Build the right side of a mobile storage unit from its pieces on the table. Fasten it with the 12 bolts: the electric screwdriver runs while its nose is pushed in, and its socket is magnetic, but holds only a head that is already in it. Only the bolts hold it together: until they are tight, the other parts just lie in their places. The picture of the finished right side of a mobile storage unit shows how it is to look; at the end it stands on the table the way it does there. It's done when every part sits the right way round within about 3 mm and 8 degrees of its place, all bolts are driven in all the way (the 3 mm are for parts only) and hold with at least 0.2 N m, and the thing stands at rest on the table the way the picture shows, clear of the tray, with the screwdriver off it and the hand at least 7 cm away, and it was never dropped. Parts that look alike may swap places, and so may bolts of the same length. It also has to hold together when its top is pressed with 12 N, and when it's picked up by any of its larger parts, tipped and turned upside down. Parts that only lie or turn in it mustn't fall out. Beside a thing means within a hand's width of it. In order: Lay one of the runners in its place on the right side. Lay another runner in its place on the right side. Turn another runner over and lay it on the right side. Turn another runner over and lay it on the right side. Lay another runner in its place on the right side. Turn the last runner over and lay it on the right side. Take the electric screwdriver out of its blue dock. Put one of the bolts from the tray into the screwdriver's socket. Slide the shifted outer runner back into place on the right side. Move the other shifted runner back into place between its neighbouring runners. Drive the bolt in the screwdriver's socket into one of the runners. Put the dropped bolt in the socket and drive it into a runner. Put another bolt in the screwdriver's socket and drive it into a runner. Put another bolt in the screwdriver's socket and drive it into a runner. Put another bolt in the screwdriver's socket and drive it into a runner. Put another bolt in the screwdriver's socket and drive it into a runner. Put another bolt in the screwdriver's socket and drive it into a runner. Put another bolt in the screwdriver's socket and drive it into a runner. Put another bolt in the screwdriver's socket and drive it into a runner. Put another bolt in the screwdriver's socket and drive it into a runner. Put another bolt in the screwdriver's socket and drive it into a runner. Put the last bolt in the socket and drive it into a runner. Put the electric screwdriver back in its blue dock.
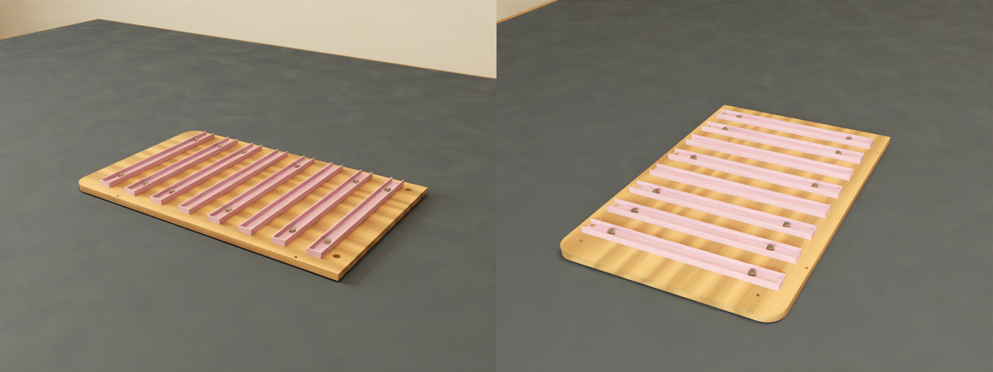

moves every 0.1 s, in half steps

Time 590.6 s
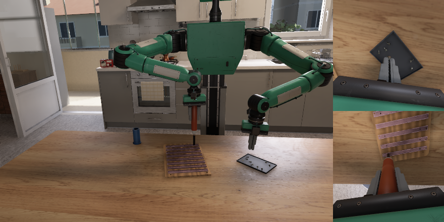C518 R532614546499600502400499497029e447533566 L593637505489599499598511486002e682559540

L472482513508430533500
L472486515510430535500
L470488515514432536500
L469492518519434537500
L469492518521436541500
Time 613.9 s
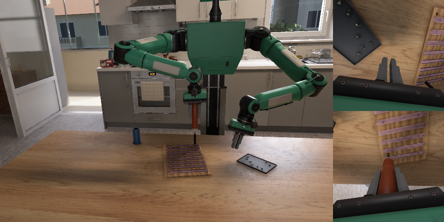C518 R533609540500600502400500496029e447527565 L577639511476597496403476502007e677573545

L530512497516438463500
L534516496511434470500
L534520496508432478500
L536526496504434489500e499514508
L534528496501444496500
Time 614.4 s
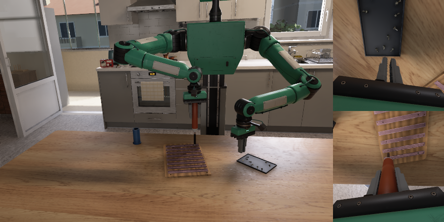C518 R532609540500600502400500496029e447527565 L585644509499600501417500445007e671576544

L524530498500466498500
L510526500
L502518502
hold
L500498502
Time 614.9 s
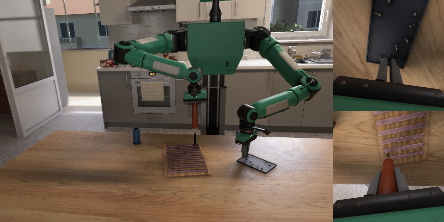C518 R532609540500600502400500496029e447527565 L588650508500600501426501433007e672578546

hold
hold
hold
hold
hold
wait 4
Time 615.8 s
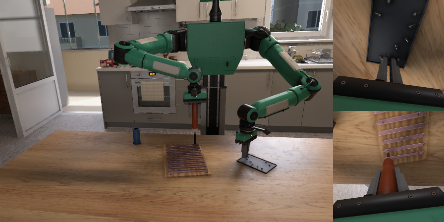C518 R533609540500600502400500496029e447527565 L588650508500600500426500433007e672578546

hold
hold
hold
hold
hold
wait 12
